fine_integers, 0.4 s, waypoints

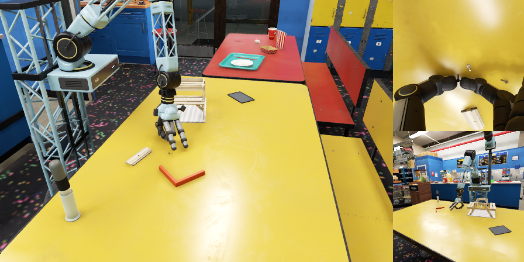R 508 -150 6, -8 -15 -98, 69 -72 6, 3, tips 0 -14 158, 30 125 157, 0 12 160, -30 124 157. Base. Camera 826 -1326 729, -12 86 -49, 99 14 -1
50818,-15048,554,28075,11151,-2024,340,0,-1441,15787,3034,12473,15694,0,1228,15986,-3034,12404,15698,0,0,0

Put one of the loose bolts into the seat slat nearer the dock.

50743,-15102,745,28075,11151,-2024,0,0,-1276,15693,3034,12273,15894,0,930,15999,-3034,12204,15898,3,9,0
